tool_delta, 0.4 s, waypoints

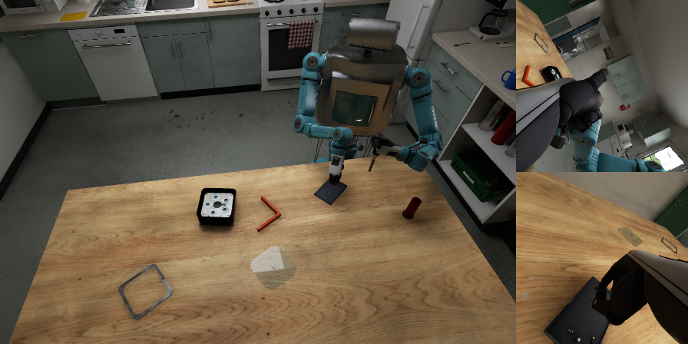R 336 1064 878, 17 98 -8, -54 2 -84, 0, tips 18 42 106, 19 54 108, 6 44 67. L 444 805 934, -46 -33 82, 88 -6 47, 0, tips 66 -95 79, 21 -31 69, 5 -32 60. Base. Camera 1902, -2 75 67, 100 3 0

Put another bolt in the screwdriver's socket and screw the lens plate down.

R508499464500500500500t504512492i503487491m500500499 L500500500500499500500t498499500i500499496m501498498
